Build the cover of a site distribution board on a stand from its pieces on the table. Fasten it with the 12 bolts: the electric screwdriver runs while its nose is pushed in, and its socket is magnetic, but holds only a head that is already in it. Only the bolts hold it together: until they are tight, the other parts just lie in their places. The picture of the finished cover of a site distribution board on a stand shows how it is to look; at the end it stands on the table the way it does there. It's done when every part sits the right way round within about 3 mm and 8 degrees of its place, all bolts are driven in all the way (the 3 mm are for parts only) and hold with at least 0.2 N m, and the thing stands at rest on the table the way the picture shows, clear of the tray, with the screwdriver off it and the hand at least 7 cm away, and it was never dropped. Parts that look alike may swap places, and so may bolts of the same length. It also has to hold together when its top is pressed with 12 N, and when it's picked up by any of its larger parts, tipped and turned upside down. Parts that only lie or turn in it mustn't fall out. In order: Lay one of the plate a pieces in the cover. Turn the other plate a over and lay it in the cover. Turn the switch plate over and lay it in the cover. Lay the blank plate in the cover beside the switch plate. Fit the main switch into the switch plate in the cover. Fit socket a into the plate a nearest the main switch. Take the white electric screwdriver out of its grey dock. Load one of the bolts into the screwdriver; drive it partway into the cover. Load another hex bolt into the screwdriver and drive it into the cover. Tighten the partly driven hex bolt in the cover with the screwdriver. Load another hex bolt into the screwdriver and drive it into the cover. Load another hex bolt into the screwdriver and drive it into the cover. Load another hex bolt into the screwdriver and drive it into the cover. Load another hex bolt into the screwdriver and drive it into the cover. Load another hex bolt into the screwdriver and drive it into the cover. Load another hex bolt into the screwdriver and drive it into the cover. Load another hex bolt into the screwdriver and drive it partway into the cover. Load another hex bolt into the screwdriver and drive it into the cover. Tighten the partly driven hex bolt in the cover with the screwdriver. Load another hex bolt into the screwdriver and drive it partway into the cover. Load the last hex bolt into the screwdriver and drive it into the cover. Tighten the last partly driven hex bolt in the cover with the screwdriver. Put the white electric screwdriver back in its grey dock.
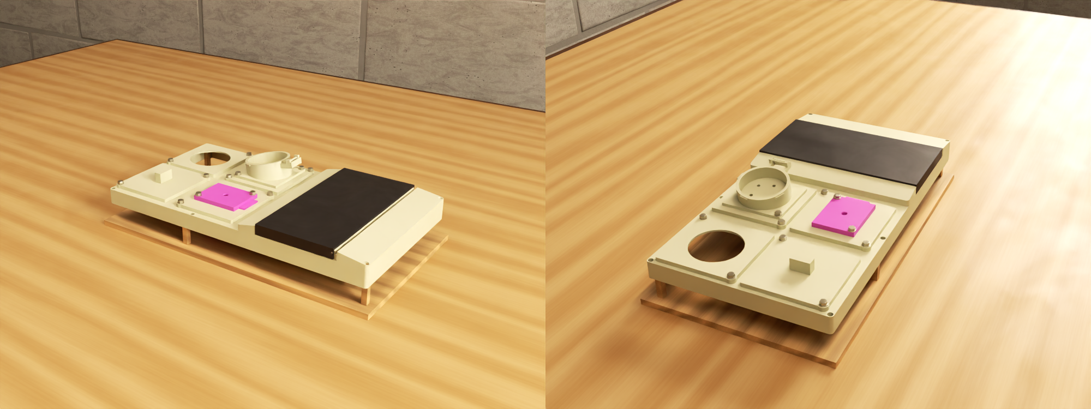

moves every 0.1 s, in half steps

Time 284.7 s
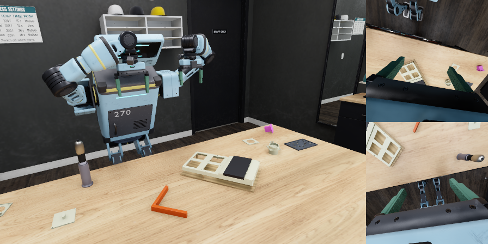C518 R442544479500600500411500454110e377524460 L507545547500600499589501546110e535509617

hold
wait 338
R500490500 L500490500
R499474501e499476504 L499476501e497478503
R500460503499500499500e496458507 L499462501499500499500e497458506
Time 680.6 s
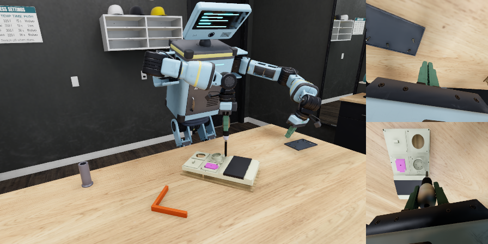C518 R543589479500600500525500597034e468514477 L631619520466590526418485444001e654546580

L417474480522482523500
R500508497 L419474479523482522500
L417474477523482522500
L414476475522482523500
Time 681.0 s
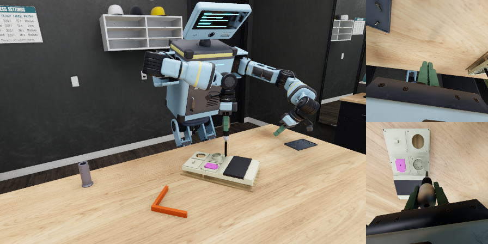C518 R543589479500600501525499597034e468514477 L613613515447578535429483431001e647549571

R499510499 L416476476522482523500
R500510500 L416472476524482525500
L413472476524482525500
R500510500 L411472478522482523500
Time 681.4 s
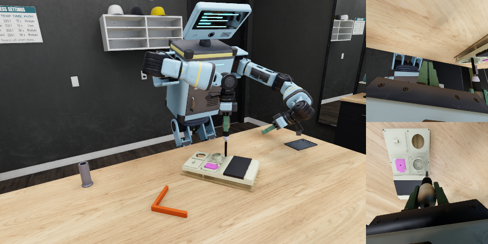C518 R543589479500600501525499597034e469514477 L594607510430560539442485420001e640553564

R500510500500500500500 L413472476522482523500
L418470473522482523500
L418472473524482525500
R500508497 L418472473524480525500
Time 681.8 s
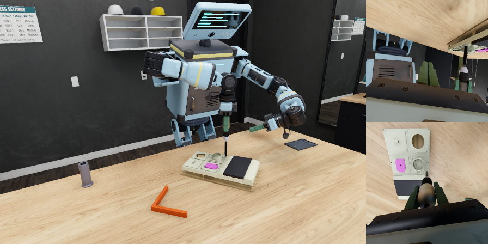C518 R543589479500600500525500597034e469514476 L576601505416540537456490411001e632558559

L417476475523482522500
L423476474521482522500
L436480478518486519500
L456484483513488512500
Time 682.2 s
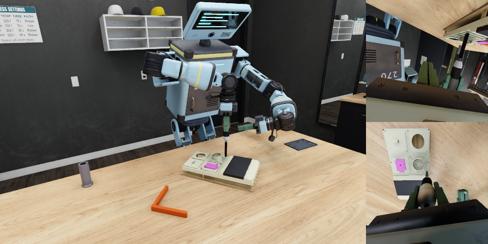C518 R543589479500600501525499597034e469514476 L561596500408522531468499405001e624563556

R500508500 L476488491507494507500
L491494497
R499508501 L499496499
hold
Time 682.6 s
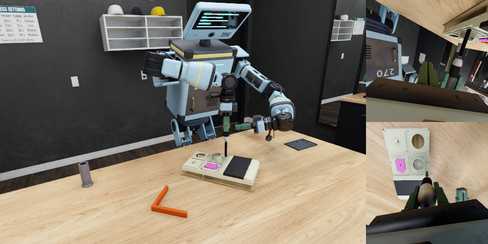C518 R543589479500600500525500597034e469514476 L559595499407519530469500405001e623564556

L501498499
L500498500
hold
hold
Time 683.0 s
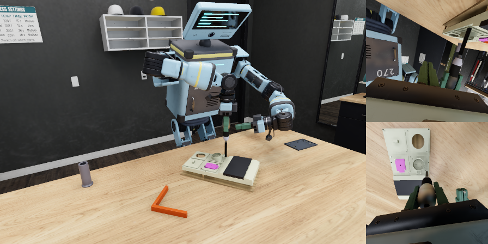C518 R543590479500600500525500597034e469514476 L559594499407519530469500405001e624564556

hold
hold
hold
hold
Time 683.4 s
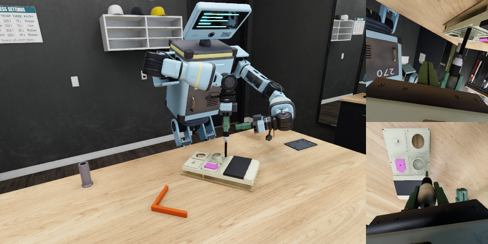C518 R543590479500600500525500597034e469514476 L559594499407519530469500405001e624564556

hold
hold
hold
hold
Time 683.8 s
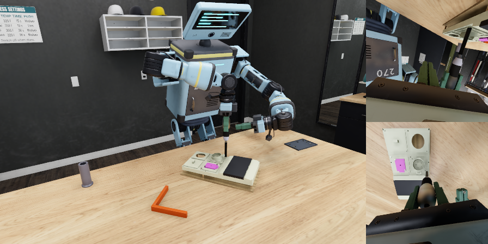C518 R543590479500600500525500597034e469514476 L559594499407519530469500405001e624564556

hold
R500506500
R501502501500500500500
R506498505496500502500
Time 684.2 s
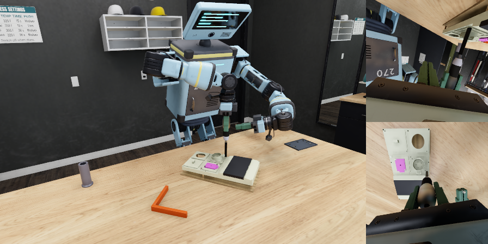C518 R543589480499600500525501597034e469514477 L558594499407519530469500405001e624564556

R510498512492500506500
R518502519485500510500
R519502526481500512500
R521502528479500513500
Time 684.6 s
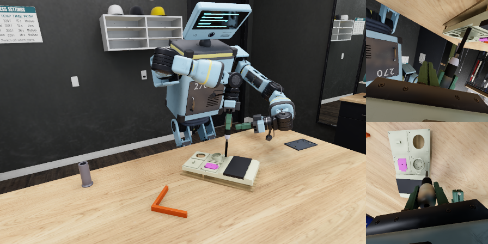C518 R546589484490599487525515596034e478511477 L559594499407519530469500405001e624564556

R521504528481500515500
R522504526481500515500
R519508526479500513500
R518510528479500513500
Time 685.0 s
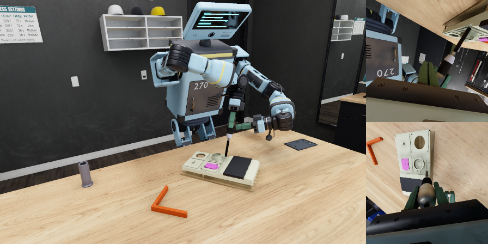C518 R550591489478593471522534592034e494509481 L559594499407519530469500405001e624564556

R518512525479500513500
R518512522481500515500
R518510519483500512500
R515506516485500510500
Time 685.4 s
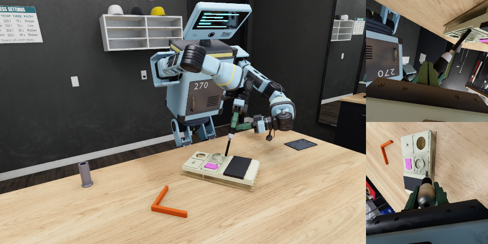C518 R554593494469586459518548586034e508510486 L559595500407520531468500405002e624564556

R512502514489498506500
R509496514494498503500
R510480515500498500500
R510460515
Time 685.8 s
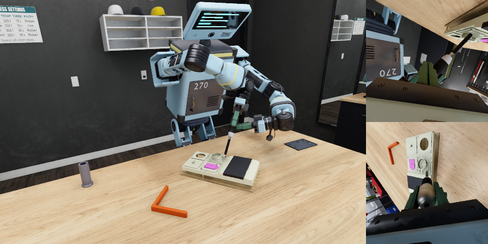C518 R554591495466582455516552584034e512510489 L559594500407519531468499405001e624564556

R513436515508498494500
R507422504511500491500
R506420505519500485500 L499502499500498500500
R505424510525500482500
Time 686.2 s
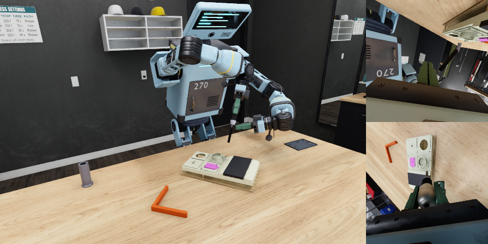C518 R556575497474590464520541589034e506502487 L559594499407519530470500405001e624564556

R506428511526500481500
R507430510528500479500
R506434508528500479500e446482488
R504438507528500479500 Le506494497
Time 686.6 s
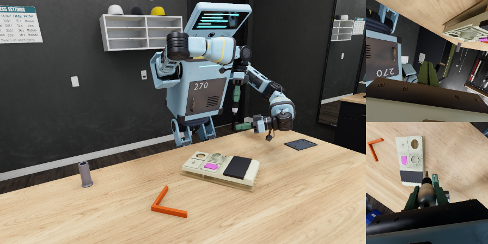C518 R558561499489598484524519595034e493497484 L558595499406519530470500405001e624564556

R502442507526500481500
R503448506525500482500
R503480503518500489500
R503502503508500494500
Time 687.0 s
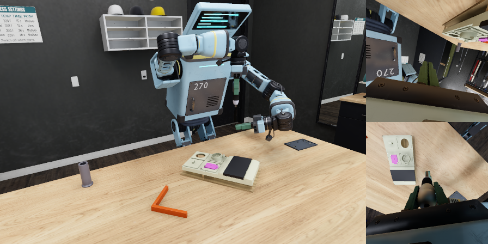C518 R558553500499600499525501597034e484498482 L558594499407519530470500405001e624563556

R503506503503500497500
L501498501
hold
L500500500
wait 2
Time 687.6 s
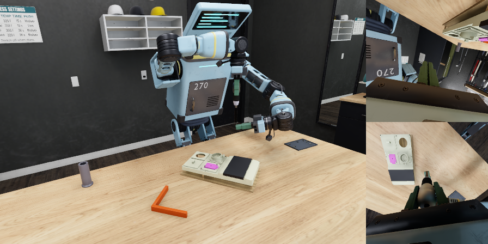C518 R558554500500600500525500597034e483498481 L559594499406519530470500405001e624563556

hold
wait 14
L497496503
L495492506
L497492506
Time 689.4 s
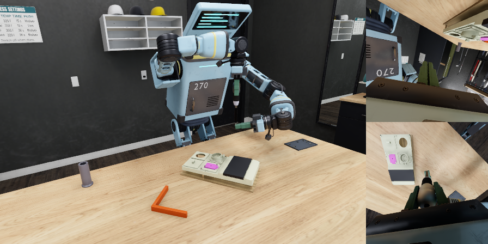C518 R558554500500600500525500597034e484498481 L558593500407519530470500405001e625563557

L500492503
L500494500
L497496500
hold
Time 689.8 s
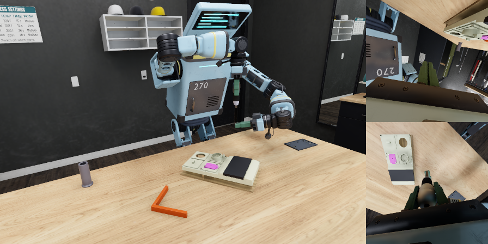C518 R558554500500600500525500597034e484498481 L558592500407519530470500405001e626563557

hold
R501498501500488500500 L500498500
R504498501500472500500
R501498501500454500500 L500498500
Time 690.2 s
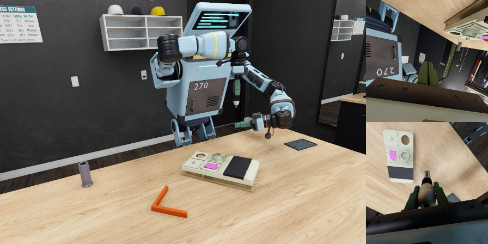C518 R559553500500600500512501599034e484499481 L558592500407519530470500405002e626563557

R500498500501440499500 L501498501
R497498500501430499500 L499498501
R497500500500428500500 L497498500
R499500499500430500500
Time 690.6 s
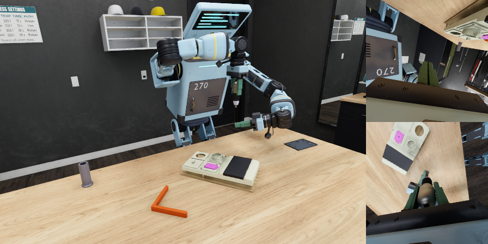C518 R558553500500600500461500592034e484502480 L558592500407519530470500405001e626563557

R499500499500430500500e499508499 L500498497
R500502500500428500500 L501498499e496500499
R499500501500428500500 L501498501
R499506501500430500500
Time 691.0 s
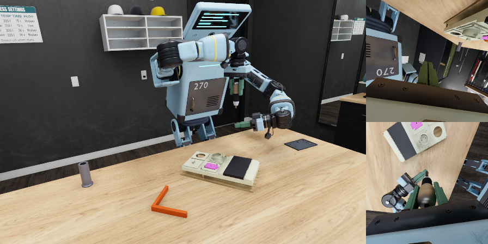C518 R558554500501600500420500560034e484505479 L558592500407519530470500405001e626563557

R499496501499430499500e497506497
R499500501500452500500
hold
hold
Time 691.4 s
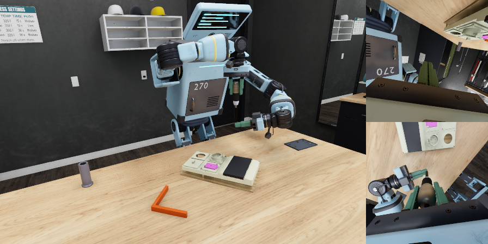C518 R558553500501600500406501535034e484506479 L558592500407520530470500405001e626563557

R500500500
hold
hold
hold
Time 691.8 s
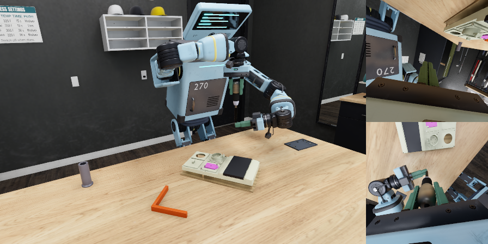C518 R558553500501600500407501536034e484506479 L558592500407519530470500405001e626563557

hold
hold
hold
hold
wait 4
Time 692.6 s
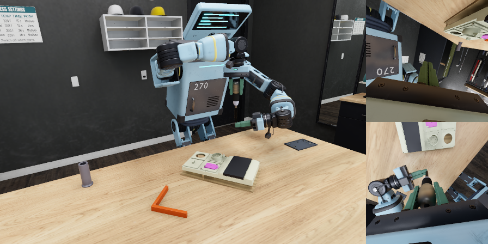C518 R558554500501600500407501536034e484506479 L558592500407519530470500405001e626563557

hold
hold
hold
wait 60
L500500500500500500514
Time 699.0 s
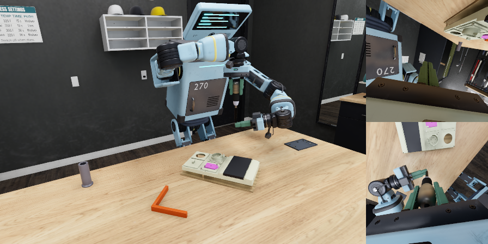C518 R558554500501600500407501536034e484506479 L558592500407519530470500405003e626563557

L500500500500500500508
hold
L514500500499500499500
L534502496497502497500
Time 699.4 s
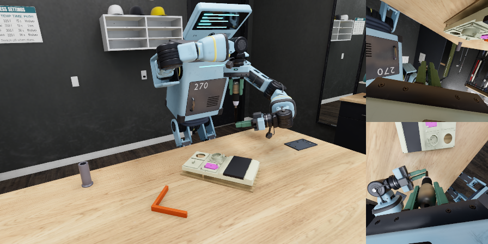C518 R558554500501600500407501536034e484506479 L560592500407520530469499405007e627563557

R494496495 L557510504493506490500
R484490485 L573524516485512484505
R465500470 L580530523482514478500
R446522458 L576530527479516475500
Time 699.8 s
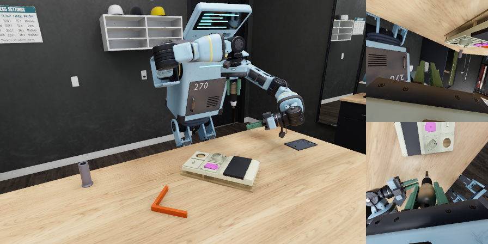C518 R553554496501600500407501536034e479507478 L576597503413535534461493408012e631559559

R433540451 L572530529478516474500
R429546450e421526494 L575530531476518473500
R429544450 L579530533476518473500
R427542446 L582530533478516474500
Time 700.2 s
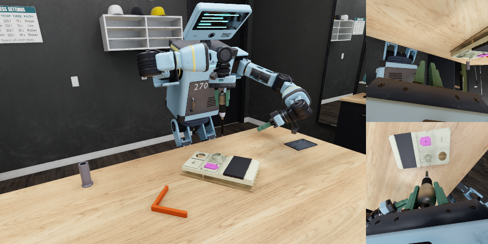C518 R537564485501600500407501536034e462513477 L592603510427558536448487416012e640554564

R429540444 L582532533478516474500
R430538446 L583532531478518474500
R439540454 L580530528478518474500e532474536
R451546462 L580528528478516474500
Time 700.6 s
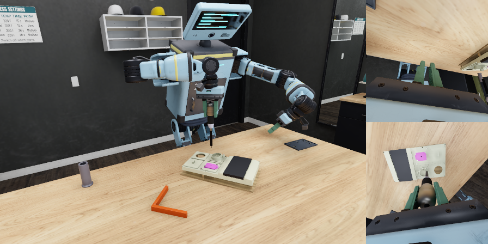C518 R523573474501600500407501536034e447519479 L609610516444576533435485425012e648550572

R469548477 L580526531478516474500
R487548491 L582524533478516474500
R497542497 L583522534478516474500
R500536500 L582526533478516474500
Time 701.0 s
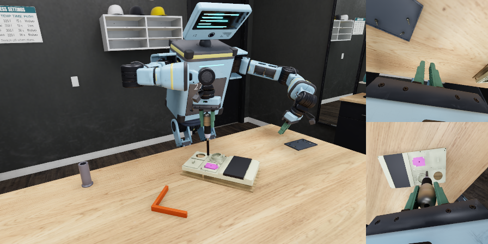C518 R521583472501600500407501536034e443524480 L627615524464590524424487436012e655545582

R499526501 L579528530478516474500
R499512501 L579526527478516474500
L577526526478518474500
R501500501 L579526524476518473500
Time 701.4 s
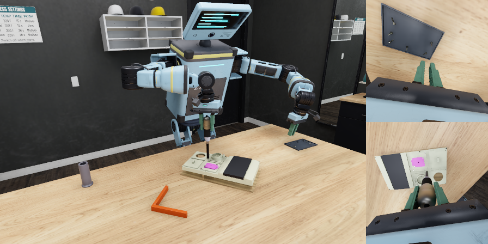C518 R520586472501600500407501536034e443526480 L644621529485598512415493449012e660543594

R500500500 L574528523478514474500
L564536522482512478500e511494543
R499500499e500492500 L546540515487510485500
L523540505
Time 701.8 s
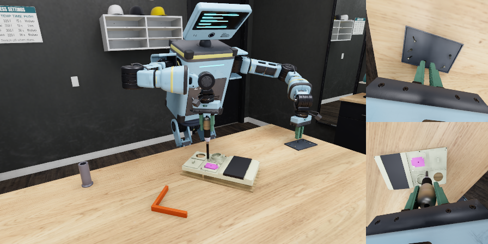C518 R520586472501600500407501536034e443526480 L656629533499600500410499456012e663543603

L507530498497502497500
L500516497
L500504500
R500500503 L501502501
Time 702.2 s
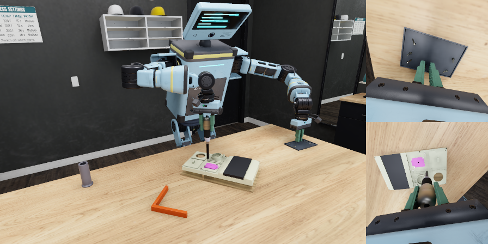C518 R520586472501600500407501536034e443525480 L657632533500600500410500457012e662544603

hold
R500500500
hold
R500498500
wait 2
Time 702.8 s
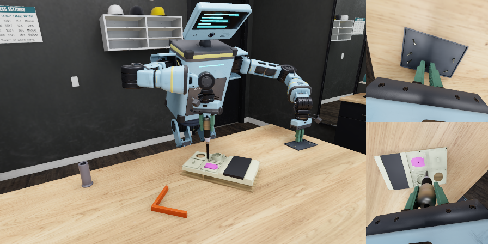C518 R520587472501600500407501536034e443525480 L657632533500600500410500457012e662544603

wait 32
L500502500
R500500500 L500506500
R500502500 L500508500
R500502500 L500508500
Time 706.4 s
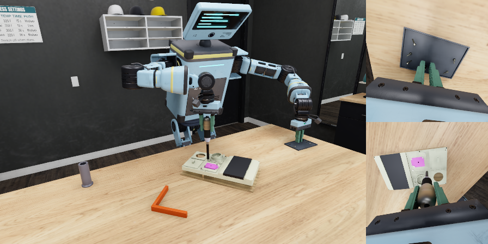C518 R520587472501600500407501536034e443525480 L657633533500600500410500457012e662545602

R500502500 L500508500
R500502500 L500508500
L500506503
R500500500 L500504503
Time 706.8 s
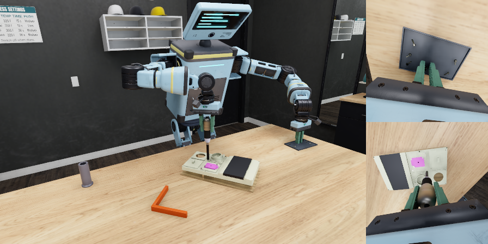C518 R520588472501600500407501536034e443525480 L657635533500600500410500457012e662546602

hold
L500502500
L500502500500500500488
hold
R501500499
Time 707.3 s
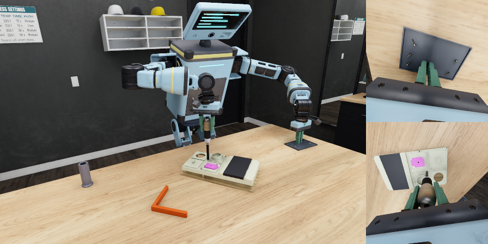C518 R520588472501600500407501536034e443526480 L657635533500600500410500457006e662546602

hold
L499502499
L500500494
L501498490
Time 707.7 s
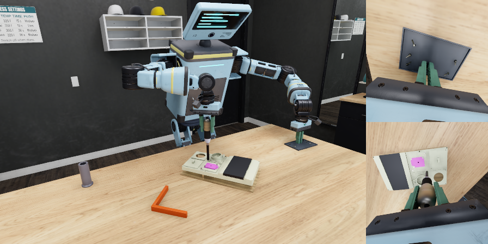C518 R521588472501600500407501536034e444526480 L657635532500600500410500457006e662546602

L501498487
R500498500 L502500489500500500514
L501502493500500500506
hold
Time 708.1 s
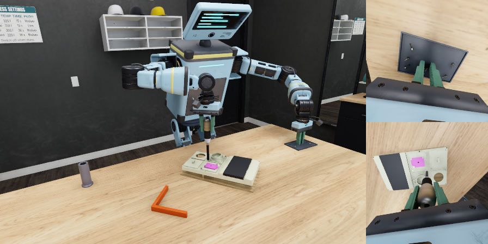C518 R521588472501600500407501536034e444526480 L657635530500600500410500457012e661546600

hold
L500498503
L497490506
R500500500 L495482512
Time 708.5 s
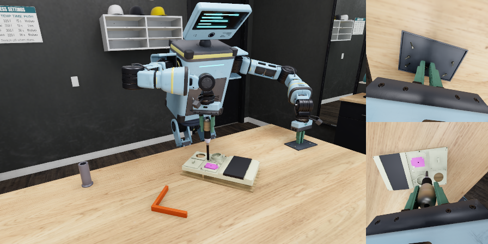C518 R521588472501600500407501536034e444526480 L657633531500600500410500457012e661546601

L491486519
L488496522
L493500516
hold
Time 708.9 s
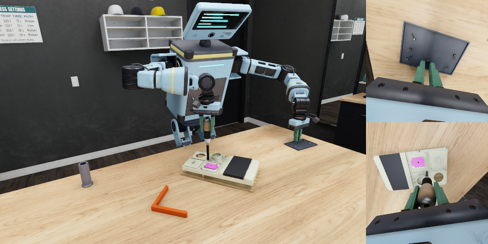C518 R521588472501600500407501536034e444526480 L655632535500600500410500457012e662544604

L500500500
hold
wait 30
R500502500 L500504500
R500504500 L499506501
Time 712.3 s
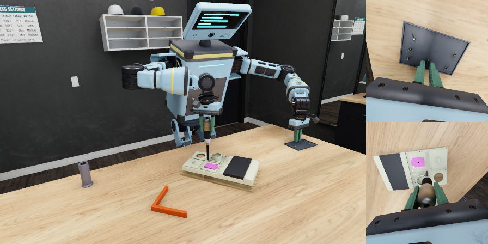C518 R521588472501600500407501536034e444526480 L655633535500600500410500457012e662545604

R500508500 L499508501
R499512499 L500508500
L501506499
R499508499 L501504499
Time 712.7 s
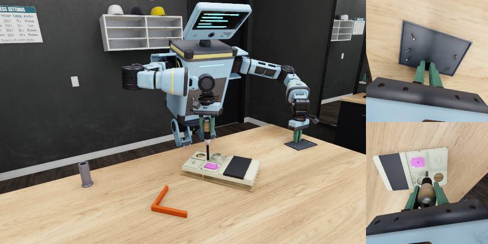C518 R520589472501600500407501536034e444526480 L655634535500600500410500457012e662545604

L500504497
L499504499
hold
hold
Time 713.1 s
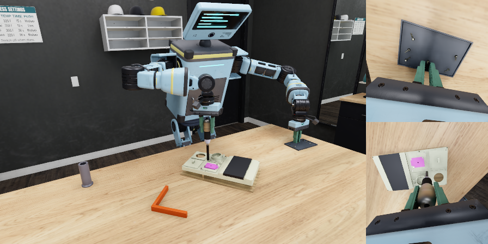C518 R520589472501600500407501536034e444526480 L655635535500600500410500457012e662546604

L501500499500502500488
hold
L501500499500500500500
hold
